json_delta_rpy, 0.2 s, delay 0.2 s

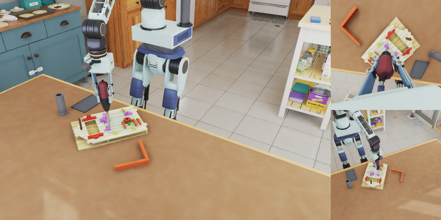R 620 165 182, -1 2 -100, 43 -90 -2, 34. Base. Camera 1338 923 773, -71 -46 -54, -54 84 0

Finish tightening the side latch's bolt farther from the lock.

{"arm": {"position": {"x": 0.1, "y": 0.0, "z": -1.0}, "grip": 0.00}}
